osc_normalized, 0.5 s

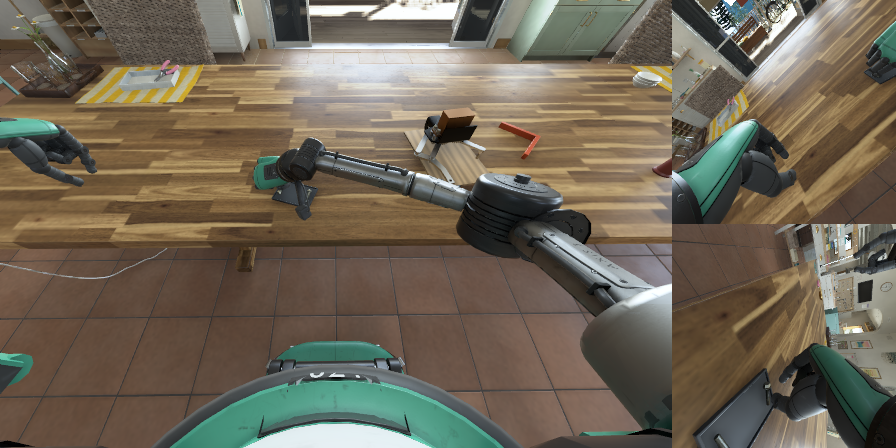R 568 158 39, 56 3 -83, -7 100 -1, 7, tips 15 31 124, 16 63 126, 7 43 74, -10 40 66, -21 39 59. L 463 489 193, 0 1 -100, -99 16 0, 9, tips 15 -30 125, 15 -64 126, 6 -44 74, -10 -40 66, -21 -39 60. Base. Head -1 49. Camera 137 -1 506, 54 -1 -84, -1 -100 0

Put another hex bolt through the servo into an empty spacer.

[0.056, -0.021, -0.115, 0.012, 0.002, 0.042, 0.85, 0.000, 0.000, 0.000, 0.000, 0.000, 0.000, 0.000, 0.000, 0.000, 0.000, 0.000, 0.000, 0.000, 0.000, 0.000, 0.000, 0.000, 0.000, 0.000, 0.000, 0.000, 0.82, 0.000, 0.000, 0.000, 0.000, 0.000, 0.000, 0.000, 0.000, 0.000, 0.000, 0.000, 0.000, 0.000, 0.000, 0.000, 0.000, 0.000, 0.000, 0.000, 0.000]
